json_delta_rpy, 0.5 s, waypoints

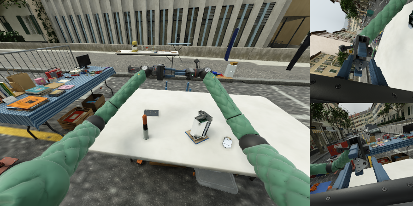R 932 -37 431, 1 100 0, 100 -1 -5, 48. L 919 -17 430, 1 -100 0, 0 0 -100, 39. Base. Camera 155 12 677, 82 12 -56, 14 -99 0

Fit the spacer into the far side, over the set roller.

{"right": {"position": {"x": 0.8, "y": 0.7, "z": 0.3}, "rotation": {"roll": 0.0, "pitch": 0.1, "yaw": 0.0}, "grip": 0.00}, "left": {"position": {"x": -0.1, "y": -0.2, "z": 0.1}, "grip": 0.26}}
